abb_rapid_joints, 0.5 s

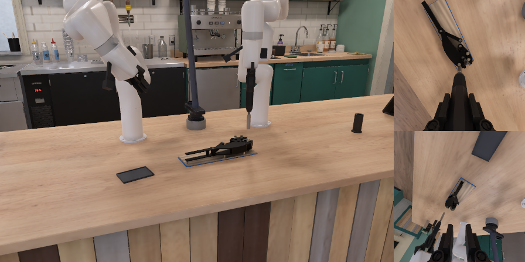R joints 44 -23 -54 120 17 84 44, 430 -329 1079, -8 59 -80, -82 -49 -29, 19. L joints 34 -15 1 120 0 75 103, 388 97 1063, 0 0 -100, -92 38 0, 28. Camera 1464 -474 1268, -90 29 -32, 31 95 -1
T_ROB_R: MoveAbsJ [43.5,-23.1,-54.4,120.0,16.8,84.1,43.9], vmax, fine, tool0;
T_ROB_R: g_MoveTo 19.0;
T_ROB_L: MoveAbsJ [34.2,-14.9,1.3,120.2,-0.1,74.6,102.9], vmax, fine, tool0;
T_ROB_L: g_MoveTo 27.7;

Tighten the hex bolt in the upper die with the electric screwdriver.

T_ROB_R: g_MoveTo 18.4;
T_ROB_L: MoveAbsJ [33.9,-14.6,1.5,124.8,-0.1,69.5,102.7], vmax, fine, tool0;
T_ROB_L: g_MoveTo 12.4;
